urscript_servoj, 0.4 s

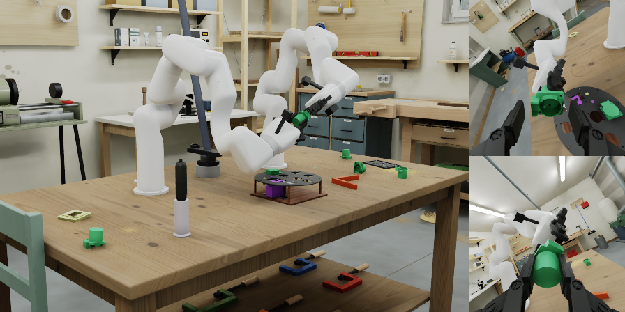R joints 18 27 -11 129 111 114 -123, 479 -24 266, 0 91 42, 87 21 -45, 35. L joints 103 -20 -81 128 62 48 -143, 483 30 293, -1 -91 -41, -87 21 -45, 66. Camera 1681 -1496 498, -70 69 -18, 70 72 0
servoj([0.3139, 0.4782, -0.1893, 2.2500, 1.9289, 1.9848, -2.1477]) # right
rq_move(156) # right
servoj([1.7942, -0.3482, -1.4115, 2.2411, 1.0762, 0.8389, -2.4898]) # left
rq_move(66) # left

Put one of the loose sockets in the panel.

rq_move(255) # right
servoj([1.8046, -0.3457, -1.4151, 2.2404, 1.0822, 0.8342, -2.4912]) # left
rq_move(181) # left
